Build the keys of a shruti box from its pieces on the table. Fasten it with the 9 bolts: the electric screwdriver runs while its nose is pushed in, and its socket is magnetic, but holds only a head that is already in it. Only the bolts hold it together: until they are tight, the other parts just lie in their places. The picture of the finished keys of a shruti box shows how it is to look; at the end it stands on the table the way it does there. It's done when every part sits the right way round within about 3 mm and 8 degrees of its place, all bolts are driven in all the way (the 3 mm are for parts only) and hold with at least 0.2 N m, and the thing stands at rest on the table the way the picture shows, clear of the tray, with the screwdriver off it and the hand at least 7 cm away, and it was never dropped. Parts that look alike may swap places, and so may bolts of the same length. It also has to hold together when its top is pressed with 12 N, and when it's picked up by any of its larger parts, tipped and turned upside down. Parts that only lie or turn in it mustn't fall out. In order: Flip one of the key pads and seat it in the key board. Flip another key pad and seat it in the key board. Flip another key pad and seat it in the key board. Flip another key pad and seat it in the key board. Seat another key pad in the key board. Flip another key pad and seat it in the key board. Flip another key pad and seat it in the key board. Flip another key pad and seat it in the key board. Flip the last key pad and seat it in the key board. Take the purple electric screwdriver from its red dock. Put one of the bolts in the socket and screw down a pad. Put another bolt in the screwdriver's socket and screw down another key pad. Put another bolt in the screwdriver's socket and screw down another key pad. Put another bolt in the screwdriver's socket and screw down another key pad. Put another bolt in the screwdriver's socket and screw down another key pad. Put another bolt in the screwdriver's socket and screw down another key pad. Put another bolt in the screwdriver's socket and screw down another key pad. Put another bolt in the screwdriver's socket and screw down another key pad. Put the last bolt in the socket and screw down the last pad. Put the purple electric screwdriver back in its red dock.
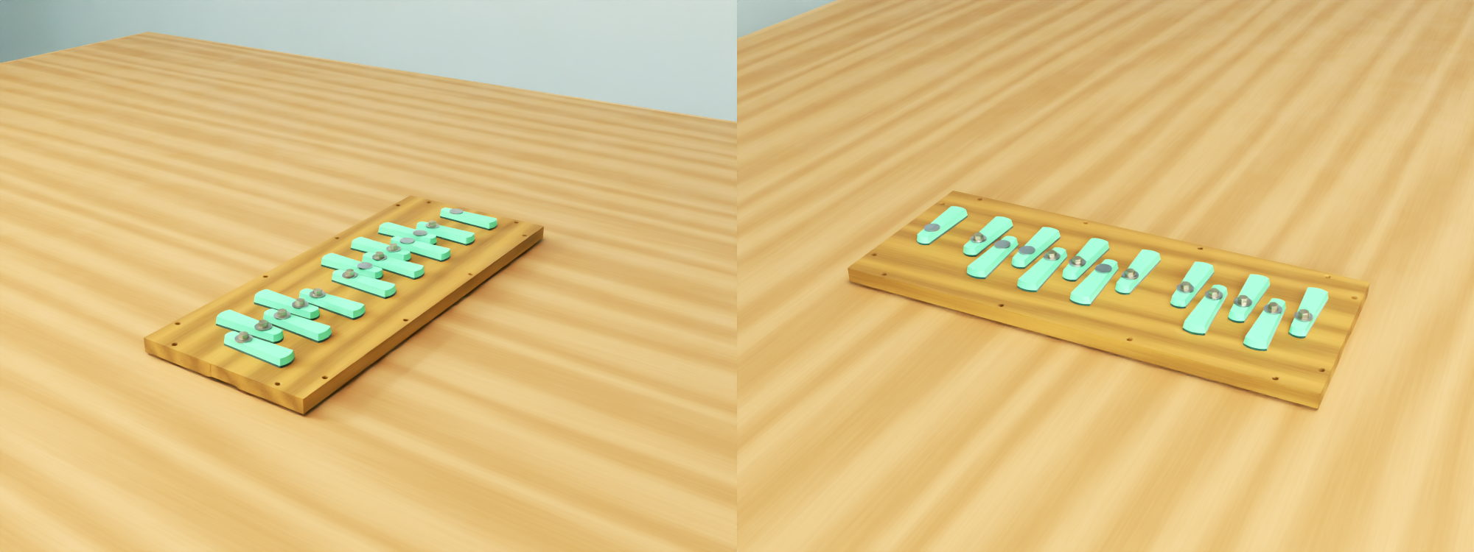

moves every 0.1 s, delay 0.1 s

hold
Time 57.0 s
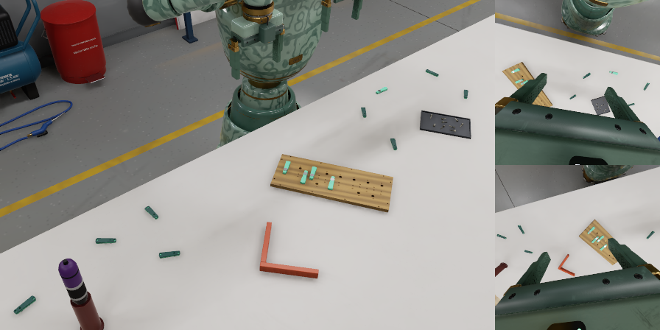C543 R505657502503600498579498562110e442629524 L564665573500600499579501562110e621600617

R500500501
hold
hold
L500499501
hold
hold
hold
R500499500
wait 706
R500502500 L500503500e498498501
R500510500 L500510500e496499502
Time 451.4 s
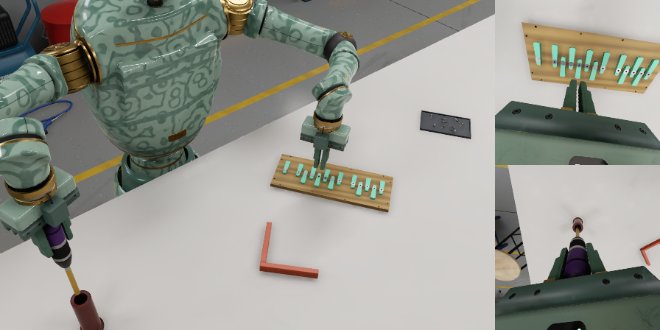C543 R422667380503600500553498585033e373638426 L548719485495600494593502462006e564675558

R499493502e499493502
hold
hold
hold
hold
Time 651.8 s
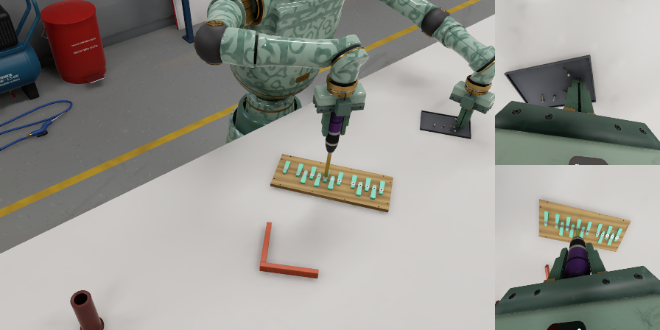C543 R553694489501600499599499515033e482638498 L663737550493600495575502434002e651687623

hold
hold
hold
hold
hold
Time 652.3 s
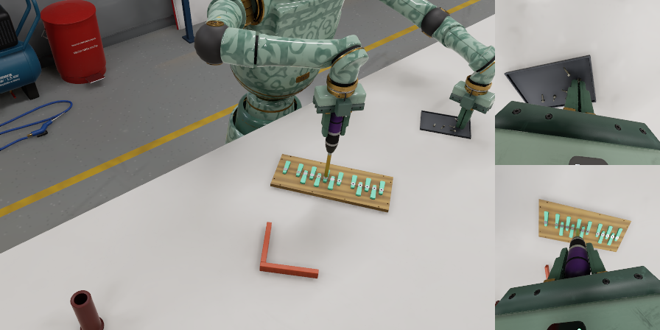C543 R553694489501600499599499515033e483638498 L663737550493600495575502434002e651687623

R500502500
hold
R500503500 L499498500
L499495500
L500489500500499500500
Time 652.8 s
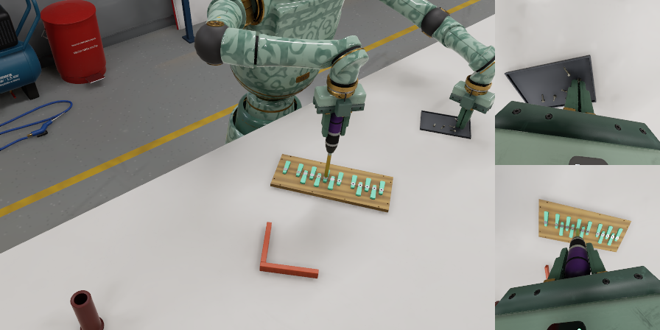C543 R553695489501600499599499515033e483638498 L663737550493600495575502434002e651687623

R499503500 L500483500
L496481498499495502500
L492482496498490505500
L485487494498484508500
R500503501 L480490492498478511500
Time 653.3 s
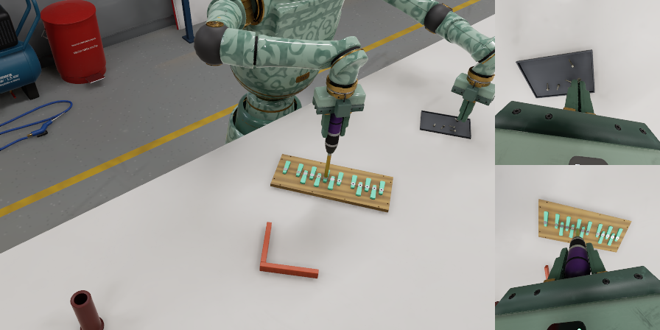C543 R552695489501600499599499515033e482638498 L661728549490599492582504442002e653683623

L476493490498474513500
R500503500 L475496489498472515500
R500503500 L474497489499471517500
L474496489500471518500
L474496490502472518500
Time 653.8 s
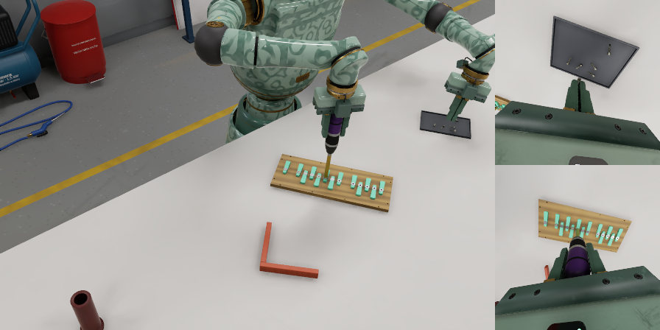C543 R553695489501600499599499515033e483638498 L647725543471594480596527488002e653684624

R500503500 L473497491503473519500
L473496491504474520500
L474496491505474520500
R500503501 L474495490507475520500
L474494490508476521500
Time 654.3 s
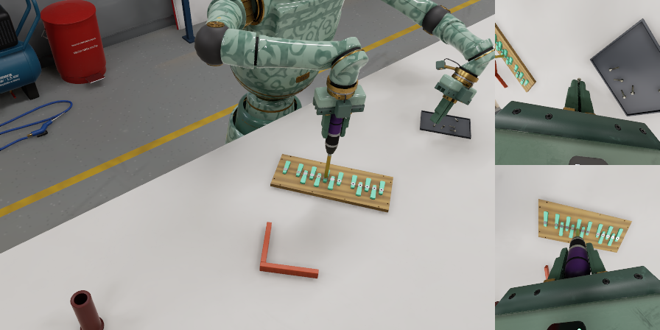C543 R553695489501600499599499515033e483638498 L633723538453582468575556535002e652688626

R499503500 L475494490509477522500
L475495490509478523500
R500503500 L475494490510479523500
R500504500 L476494490511480524500e493512500
L476494490512481524500
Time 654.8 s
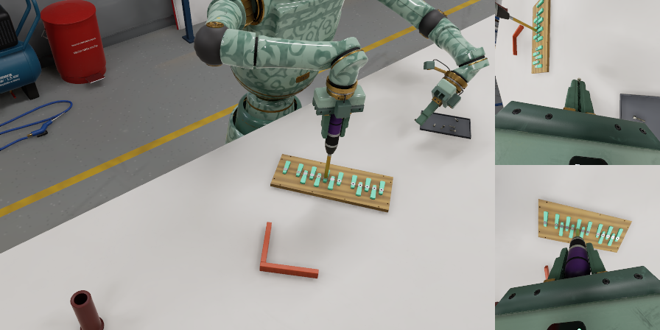C543 R553696489501600499599499515033e482638498 L621720532439568459532568566002e650691626

L476495490513482524500
L475495490514483525500
L475495491515484526500
L475494491515486526500
L475494491515487526500
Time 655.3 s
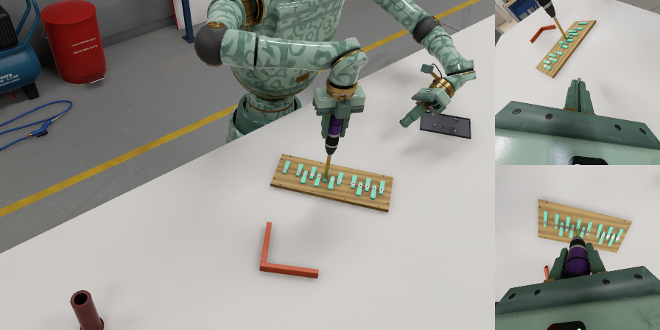C543 R553696489501600499599499515033e483639498 L607717526426546451474547584002e646697625

L475495491516489525500
R500504501 L477496492516491525500
L481499494513493521500
R500503500 L486502495510494516500
L492504497506496509500
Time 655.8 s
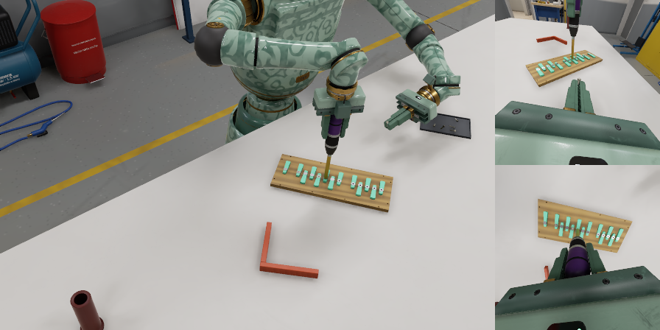C543 R553696489501600499599499515033e483639498 L596715522419526447447507584002e641703624

L496504499502499504500
R500504500 L499503500501500502500
L500501500
hold
L500500500499500499500
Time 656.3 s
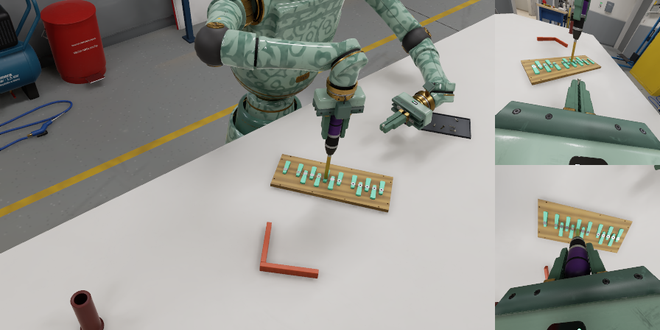C543 R553696489501600499599499515033e483639498 L594716521419523446445499583002e640704623

L500500500
hold
hold
hold
hold
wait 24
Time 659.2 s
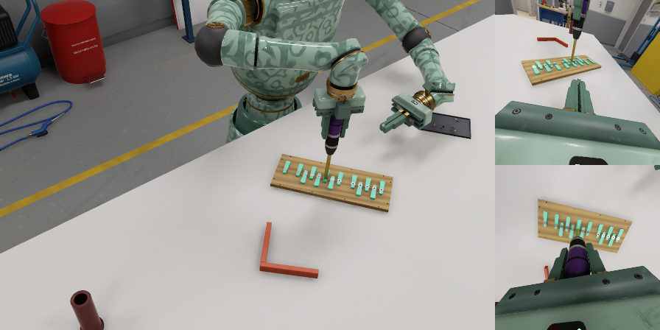C543 R553696489501600499599499515033e483639498 L594716521419523446445500583002e640704624

hold
hold
hold
R500503501
R502503502499500501500
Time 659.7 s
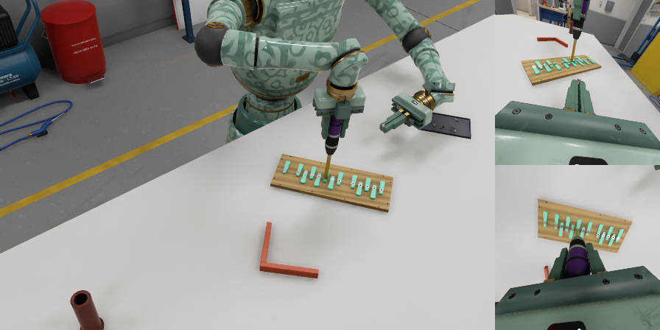C543 R553696489501600499599499515033e483639498 L594716521419523446445500583002e640704624

R504503504497500503500
R508502506495500505500
R510502508494500508500
R512503510492500510500
R513504512491500510500
